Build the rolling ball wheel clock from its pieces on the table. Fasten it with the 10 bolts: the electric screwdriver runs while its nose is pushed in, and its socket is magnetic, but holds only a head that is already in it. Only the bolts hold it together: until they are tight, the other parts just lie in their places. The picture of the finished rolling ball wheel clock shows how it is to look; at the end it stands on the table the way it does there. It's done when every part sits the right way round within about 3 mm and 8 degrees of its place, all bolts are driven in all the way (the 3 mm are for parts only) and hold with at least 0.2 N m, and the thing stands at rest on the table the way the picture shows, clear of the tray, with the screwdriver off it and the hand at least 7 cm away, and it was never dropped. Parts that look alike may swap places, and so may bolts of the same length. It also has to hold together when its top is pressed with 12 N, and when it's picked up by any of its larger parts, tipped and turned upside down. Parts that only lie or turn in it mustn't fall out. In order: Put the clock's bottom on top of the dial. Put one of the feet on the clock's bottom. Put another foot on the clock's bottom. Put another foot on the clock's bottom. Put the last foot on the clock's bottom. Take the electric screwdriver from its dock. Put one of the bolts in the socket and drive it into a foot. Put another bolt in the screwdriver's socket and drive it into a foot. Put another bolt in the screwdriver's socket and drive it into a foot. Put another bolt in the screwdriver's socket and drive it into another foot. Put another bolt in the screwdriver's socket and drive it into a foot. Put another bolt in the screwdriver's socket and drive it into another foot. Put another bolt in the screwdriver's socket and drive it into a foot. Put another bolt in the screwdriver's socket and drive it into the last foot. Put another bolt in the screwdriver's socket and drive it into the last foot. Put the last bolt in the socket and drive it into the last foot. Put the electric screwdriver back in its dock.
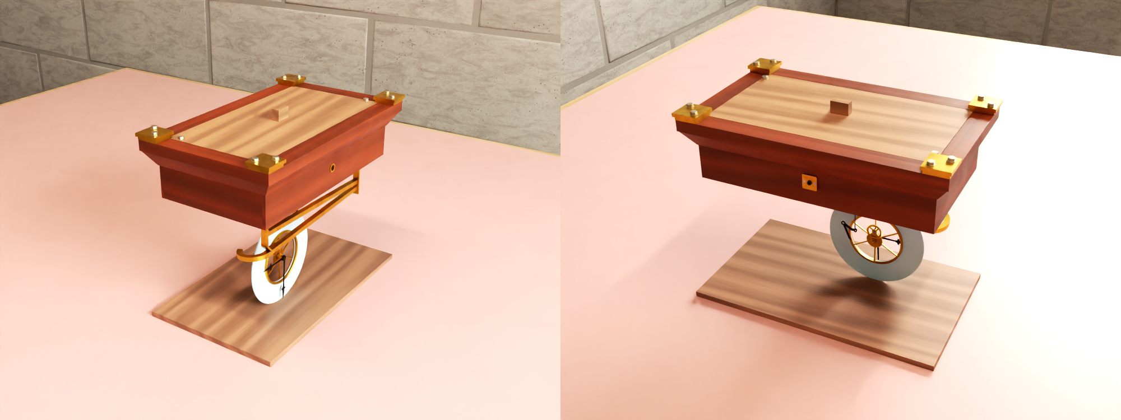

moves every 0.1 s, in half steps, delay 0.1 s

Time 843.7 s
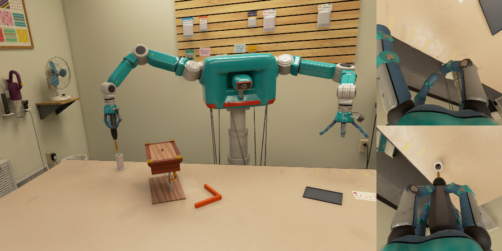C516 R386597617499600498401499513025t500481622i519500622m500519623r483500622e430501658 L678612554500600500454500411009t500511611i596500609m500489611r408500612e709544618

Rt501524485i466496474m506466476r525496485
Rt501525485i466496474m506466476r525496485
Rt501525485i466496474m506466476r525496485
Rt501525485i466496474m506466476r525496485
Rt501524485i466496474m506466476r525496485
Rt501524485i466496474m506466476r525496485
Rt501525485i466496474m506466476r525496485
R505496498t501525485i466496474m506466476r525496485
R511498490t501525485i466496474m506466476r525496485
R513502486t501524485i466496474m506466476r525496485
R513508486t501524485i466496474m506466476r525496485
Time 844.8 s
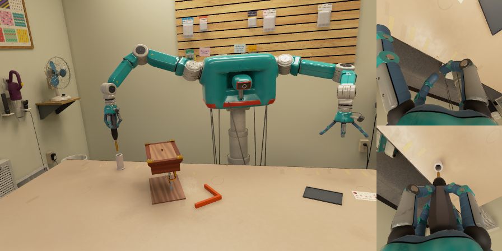C516 R387598616499600498401500513025t500481622i519500622m500519623r483500622e430502657 L678612554500600500454500411009t500511611i596500609m500489611r408500612e709544618

R509514489t501525485i466496474m506466476r525496485
R504516495t501525485i466496474m506466476r525496485
R499520502t501525485i466496474m506466476r525496485
R501524503t501524485i466496474m506466476r525496485
R502530501t501524485i466496474m506466476r525496485
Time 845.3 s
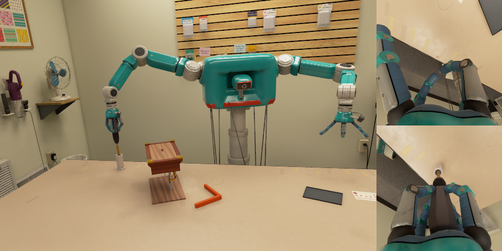C516 R388604614499600499401500513025t500481622i519500622m500519623r483500622e429504653 L678612554500600500454500411009t500511611i596500609m500489611r408500612e709544618

R500536500t501525485i466496474m506466476r525496485
R499542502t501525485i466496474m506466476r525496485
R501546503t501525485i466496474m506466476r525496485
R501538503t501524485i466496474m506466476r525496485
R501526503t501524485i466496474m506466476r525496485
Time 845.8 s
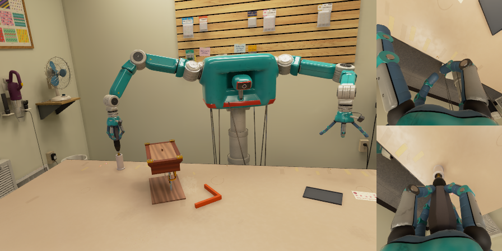C516 R389617614499600498401500513025t500481622i519500622m500519623r483500622e427510646 L678612554500600500454500411009t500511611i596500609m500489611r408500612e709544618

R501514503t501525485i466496474m506466476r525496485
Rt501525485i466496474m506466476r525496485
Rt501525485i466496474m506466476r525496485
Rt501524485i466496474m506466476r525496485
R500494500t501524485i466496474m506466476r525496485
Rt501525485i466496474m506466476r525496485
Rt501525485i466496474m506466476r525496485
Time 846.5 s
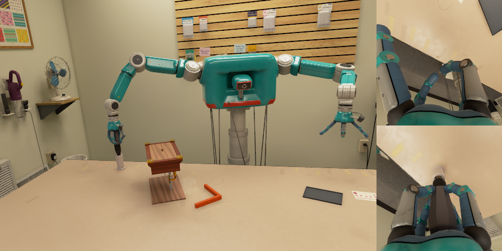C516 R388620614499600498401499513025t500481622i519500622m500519623r483500622e426512645 L678612554500600500454500411009t500511611i596500609m500489611r408500612e709544618

Rt501525485i466496474m506466476r525496485
R501498503t501524485i466496474m506466476r525496485
R501502503t501524485i466496474m506466476r525496485
R501504503t501525485i466496474m506466476r525496485
R501502503t501525485i466496474m506466476r525496485
R499502502t501525485i466496474m506466476r525496485
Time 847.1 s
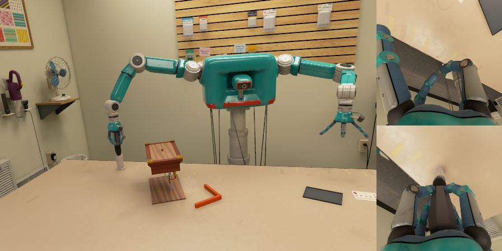C516 R389622614499600498401500513025t500481622i519500622m500519623r483500622e426513644 L678612554500600500454500411009t500511611i596500609m500489611r408500612e709544618

R500502500t501524485i466496474m506466476r525496485
R500504500t501524485i466496474m506466476r525496485
R500504500t501524485i465496474m506466476r525496485
R502494501t501524486i466496475m506466476r525496485
Rt501524486i467496475m506466476r525496485
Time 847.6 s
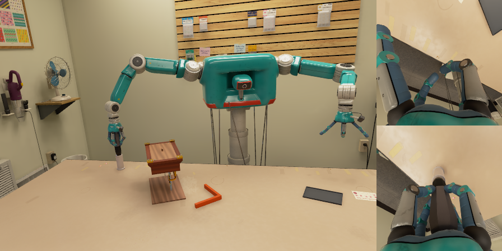C516 R389623614499600499401499513025t500481622i518500622m500519623r483500622e426514643 L678612554500600500454500411009t500511611i596500609m500489611r408500612e709544618

Rt501524486i466496475m506466476r525496485
Rt501524486i466496475m506466476r525496485
R500496500t501524486i466496474m506466476r525496485
Rt501525485i466496474m506466476r525496485
Rt501524485i466496474m506466476r525496485
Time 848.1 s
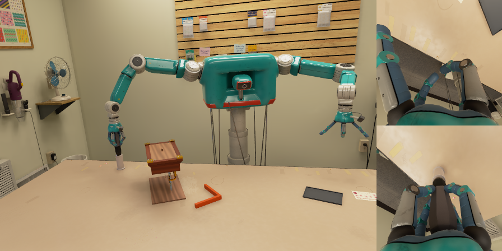C516 R389623614499600499401500513025t500481622i518500622m500519623r483500622e426514643 L678612554500600500454500411009t500511611i596500609m500489611r408500612e709544618

Rt501524486i466496475m506466476r525496485
Rt501524486i466496475m506466476r525496485
Rt501524486i466496475m506466476r525496485
Rt501524485i466496474m506466476r525496485
Rt501524485i466496474m506466476r525496485
R499498502t501521488i470498479m505469480r522498488
Rt500509496i486498493m503486494r510498496
Rt500499500i501500500m500501500r499500500
R500490500t500498500i502500500m500502500r498500500
R500478500t500497500i503500500m500503500r497500500
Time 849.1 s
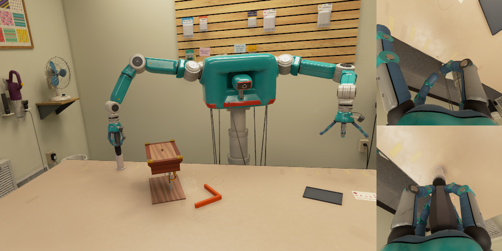C516 R389623614499600498401499513028t500479622i520500623m500521624r482500623e426514643 L678612554500600500454500411009t500511611i596500609m500489611r408500612e709544618

R499458502t500497500i503500500m500503500r497500500
R499438502t500489500i510500500m500511499r487500500
R499422502t500481501i521500500m500519500r478500500
R500414500t500484501i519500500r481500500
R500418500t500490500i512500500m500512500
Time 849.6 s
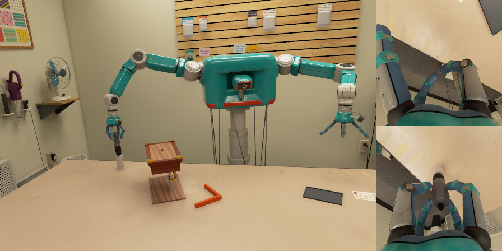C516 R388608614499600498401499513055t500465623i534500623m500533623r467500623e428504653 L678612554500600500454500411009t500511611i596500609m500489611r408500612e709544618

R499430502
R497448501
R499464502
R500480500
hold
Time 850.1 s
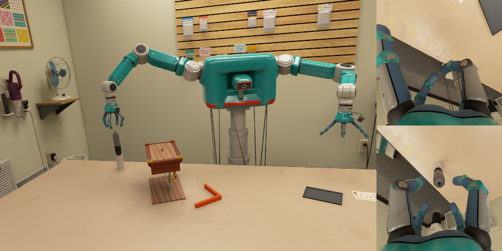C516 R388594614499600498401499513070t500458623i542500623m500542623r458500623e431500658 L678612554500600500454500411009t500511611i596500609m500489611r408500612e709544618

R500496500
hold
hold
hold
hold
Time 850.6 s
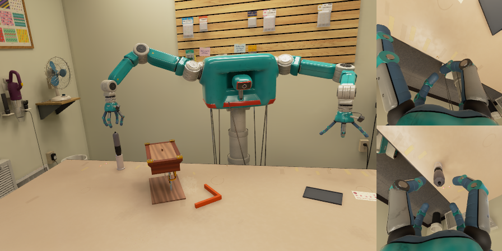C516 R388593614499600498401499513070t500458623i542500623m500542623r458500623e431500658 L678612554500600500454500411009t500511611i596500609m500489611r408500612e709544618

hold
hold
hold
hold
hold
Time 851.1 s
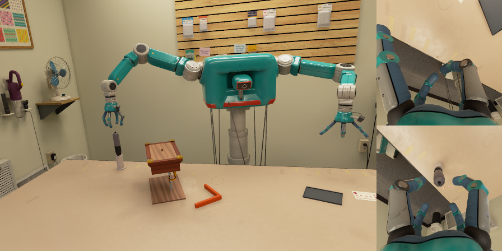C516 R388593614499600498401499513070t500458623i542500623m500542623r458500623e431500658 L678612554500600500454500411009t500511611i596500609m500489611r408500612e709544618

done
